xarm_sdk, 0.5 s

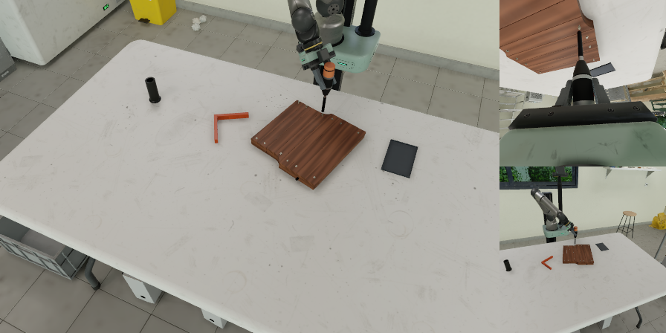R 535 153 945, 33 58 -75, -87 50 0, 36. Base. Camera 1634 403 1849, -56 -29 -77, -42 91 -3
arm.set_servo_cartesian([535.2, 153.2, 945.1, -179.9, 41.6, -119.9])
arm.set_gripper_position(280)
base.move(0.0, 0.0, 0.0)

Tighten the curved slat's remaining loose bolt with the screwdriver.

arm.set_servo_cartesian([534.5, 153.0, 938.6, -179.9, 41.6, -119.9])
arm.set_gripper_position(204)
